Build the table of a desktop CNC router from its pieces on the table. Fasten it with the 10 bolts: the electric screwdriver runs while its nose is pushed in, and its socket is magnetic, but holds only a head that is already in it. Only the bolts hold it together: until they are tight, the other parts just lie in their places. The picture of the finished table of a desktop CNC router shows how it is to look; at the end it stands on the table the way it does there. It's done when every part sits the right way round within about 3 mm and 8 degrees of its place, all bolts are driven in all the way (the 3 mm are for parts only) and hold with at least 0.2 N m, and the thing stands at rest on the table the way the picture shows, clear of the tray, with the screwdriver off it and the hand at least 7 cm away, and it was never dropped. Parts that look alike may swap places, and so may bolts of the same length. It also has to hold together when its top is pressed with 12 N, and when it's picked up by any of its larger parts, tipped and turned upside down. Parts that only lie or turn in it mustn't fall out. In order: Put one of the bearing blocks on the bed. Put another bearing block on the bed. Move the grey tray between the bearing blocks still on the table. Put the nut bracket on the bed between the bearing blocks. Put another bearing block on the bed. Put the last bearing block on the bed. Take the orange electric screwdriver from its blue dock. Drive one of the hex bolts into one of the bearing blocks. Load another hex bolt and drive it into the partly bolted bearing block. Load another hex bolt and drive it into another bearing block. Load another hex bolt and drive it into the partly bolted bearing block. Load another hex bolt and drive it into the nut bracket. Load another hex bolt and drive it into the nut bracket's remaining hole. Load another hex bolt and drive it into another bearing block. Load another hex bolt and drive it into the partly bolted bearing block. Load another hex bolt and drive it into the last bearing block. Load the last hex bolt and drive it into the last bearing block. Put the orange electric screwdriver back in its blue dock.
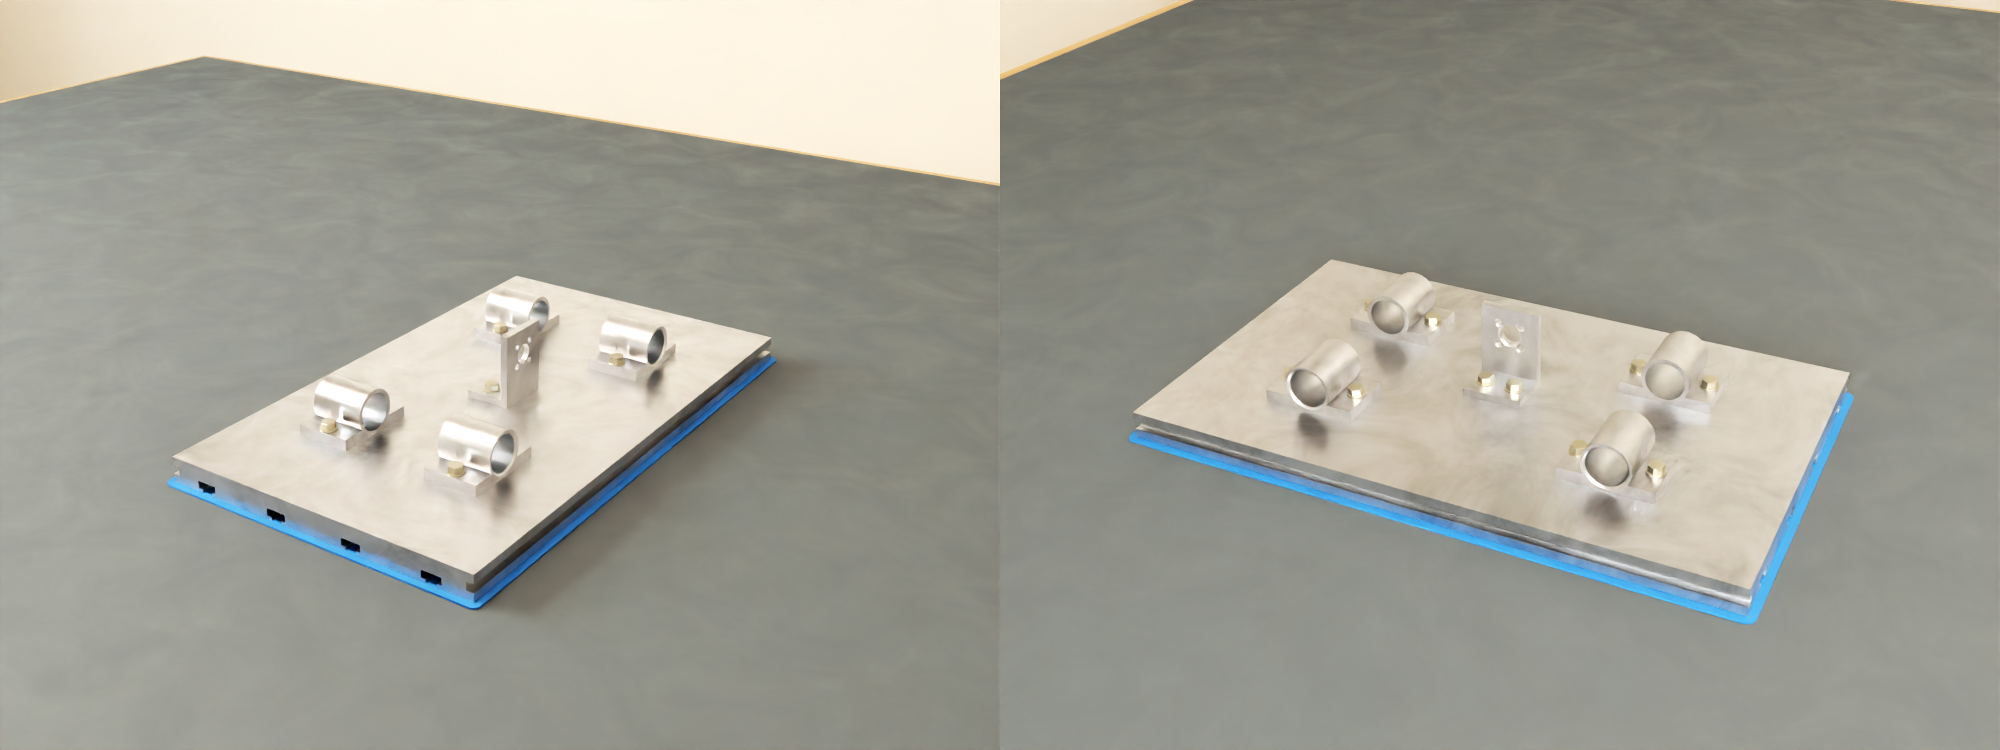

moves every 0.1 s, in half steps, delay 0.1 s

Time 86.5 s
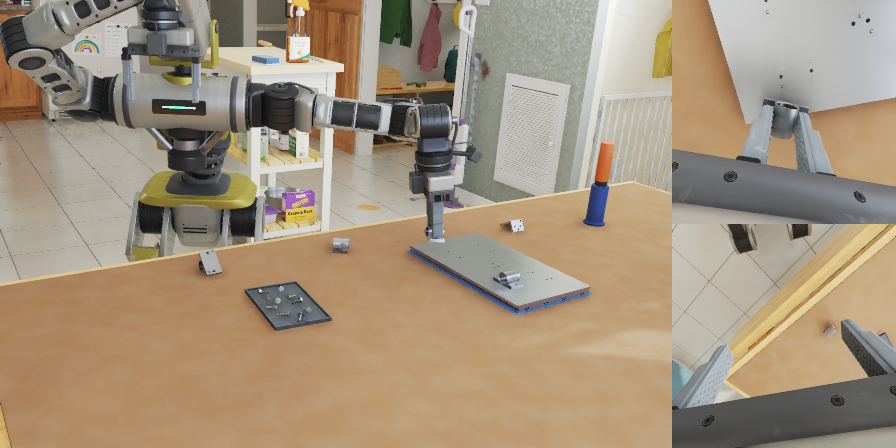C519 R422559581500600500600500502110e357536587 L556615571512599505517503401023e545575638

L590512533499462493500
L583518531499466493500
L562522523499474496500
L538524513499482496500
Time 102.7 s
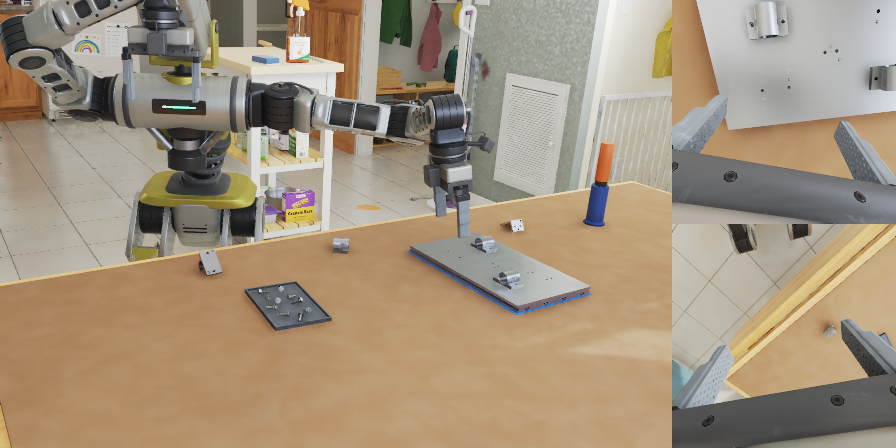C519 R422559581500600500600500502110e357536587 L558609564515599502517499401110e543575633

L413496439498544501500
L412496437497544500500
L411506440497544500500
L413508442497544500500
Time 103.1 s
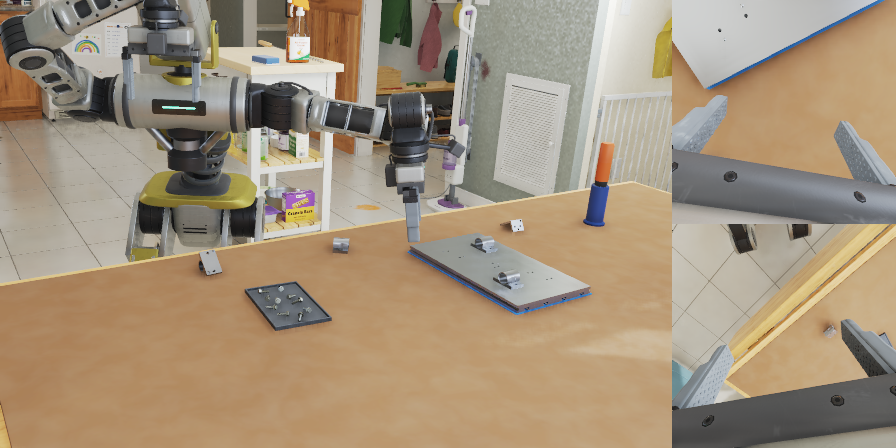C519 R422559581500600500600500502110e357536587 L539608551514599495483498401110e539576622

L413508439498544497500
L413508436496544495500e462500443
L415506435496544495500
L416504436496544495500
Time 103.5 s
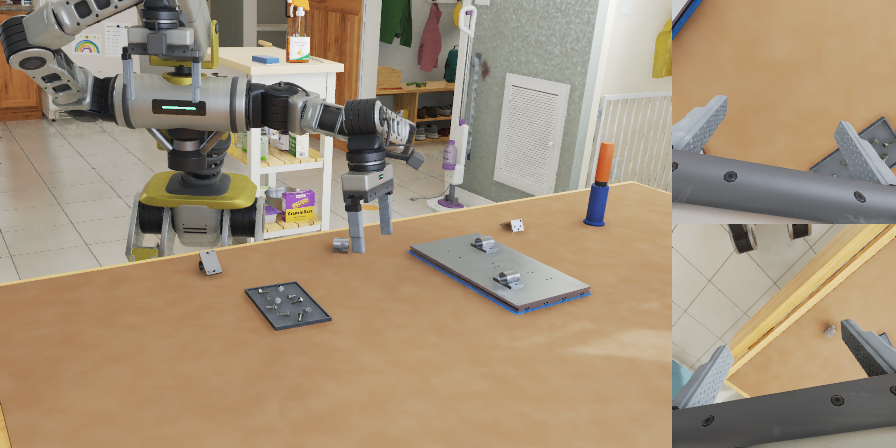C519 R422559581500600500600500502110e357536587 L519610538513598489451497413110e532578610

L414510438496544495500
L416514439496542495500
L421520443495542494500
L428524445495540494500
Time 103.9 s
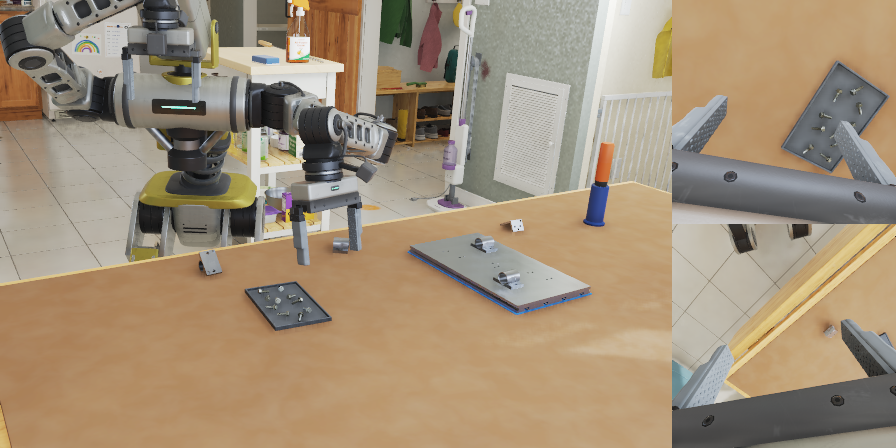C519 R422559581500600500600500502110e357536587 L501612524512598483425497434110e520578598

L440528453498532494500
L454528465498522494500
L475522479498512497500e483500488
L491514489497506500500
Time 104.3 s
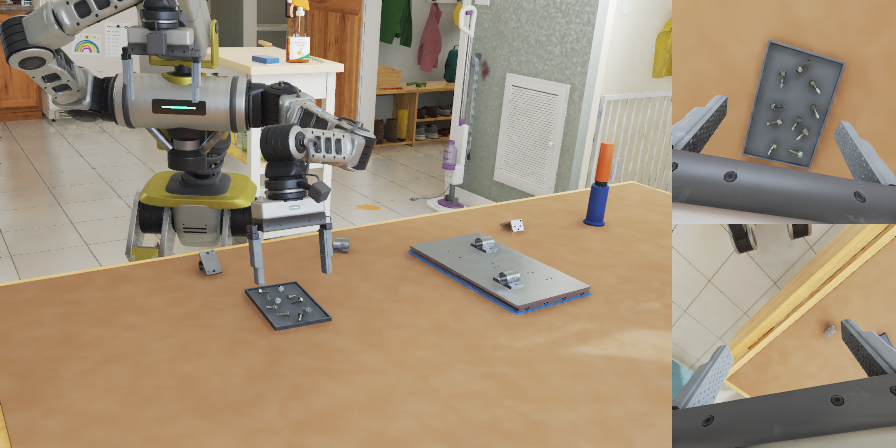C519 R422559581500600500600500502110e357536587 L487618514512597478411500454110e510580590

hold
hold
hold
hold
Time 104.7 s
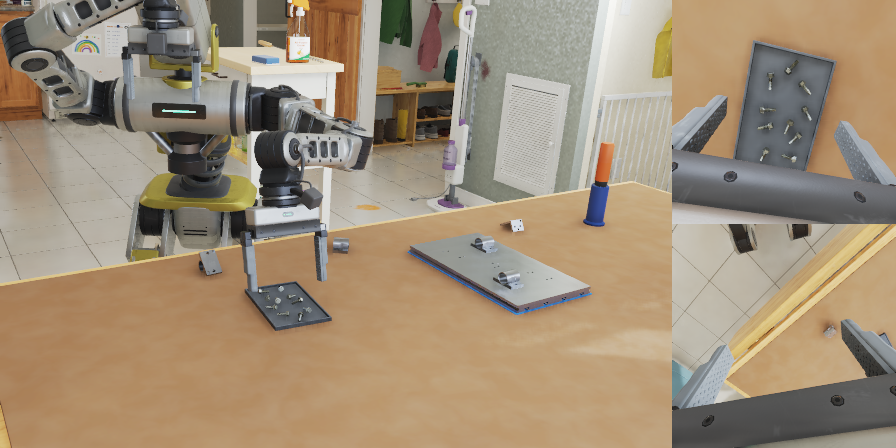C519 R422559581500600500600500502110e358537588 L486620512511596476410500457110e510579590

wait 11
L499506498
L500512497
L502522496
L501528494
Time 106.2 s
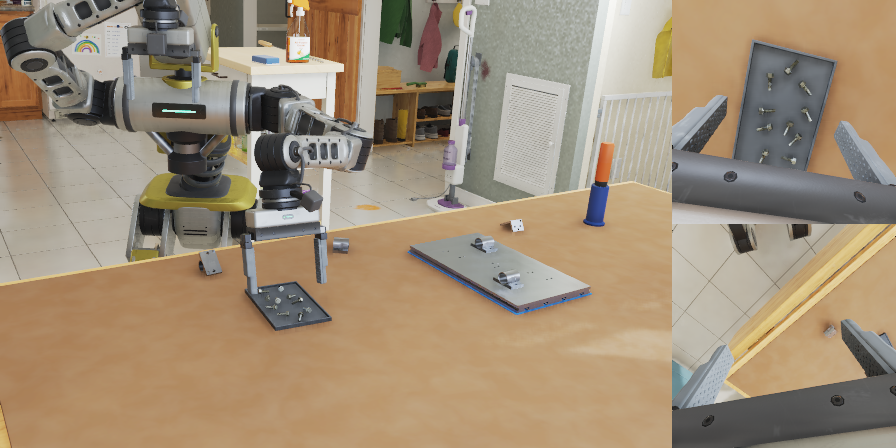C519 R422559581500600500600500502110e358537588 L486621512511596476410500457110e509580590

L499530496
L500526497
L502518499
L502510499
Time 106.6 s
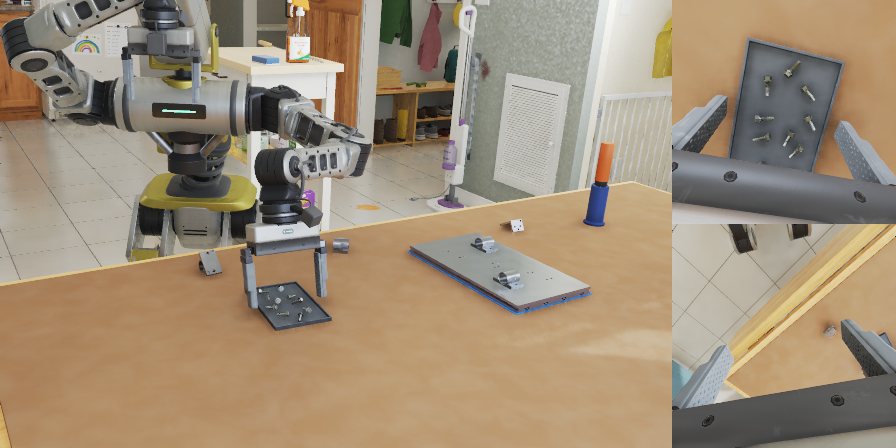C519 R422559581500600500600500502110e358537588 L486627511511597476410500456110e509583590

hold
hold
L499500498500500500460
L499500498500500500460
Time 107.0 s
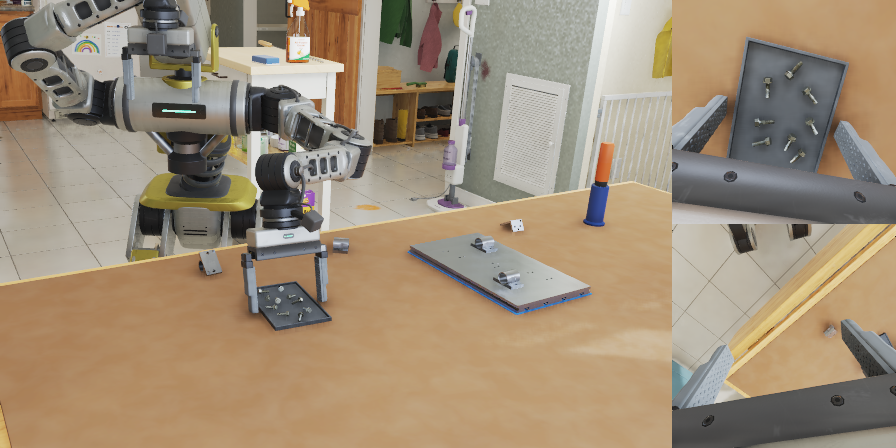C519 R422559581500600500600500502110e358537588 L487628511511596476410500457110e509583590

L500500500500500500460
L500500500500500500490
L500500500500500500490
L500496500500500500490
L500490500
L498480501
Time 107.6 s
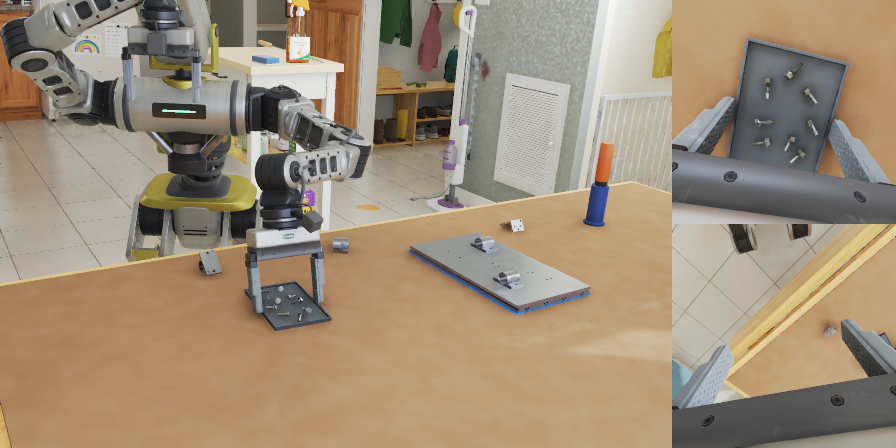C519 R422559581500600500600500502110e358537588 L487628511511597476410500456096e509583590

L497470500
L496462498
L498456501
L501462502
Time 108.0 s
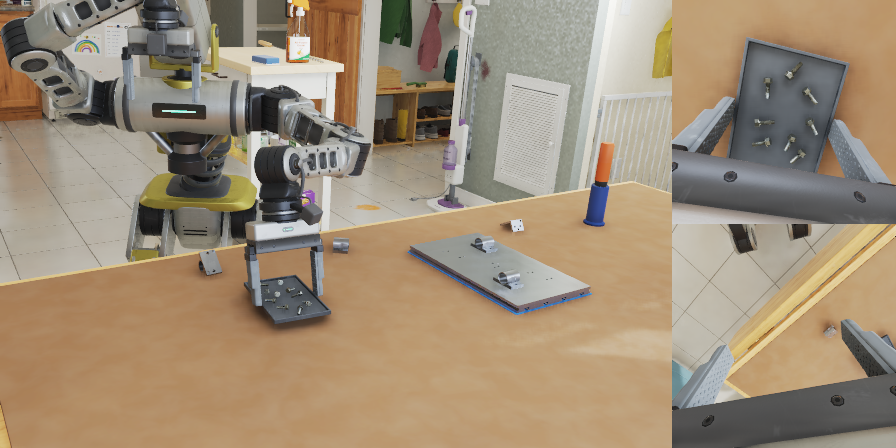C519 R422559580500600501600500502110e358537588 L486624511511597477410500457096e508582589

L501474502
hold
hold
L498492501
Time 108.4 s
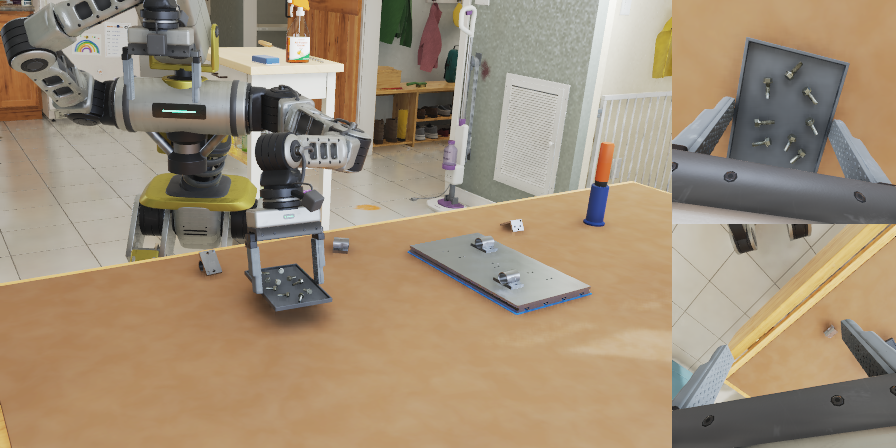C519 R422559580500600501600500502110e358537588 L487620511511597477410500456096e508580589

hold
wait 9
L497492510
L495492522
L489494544
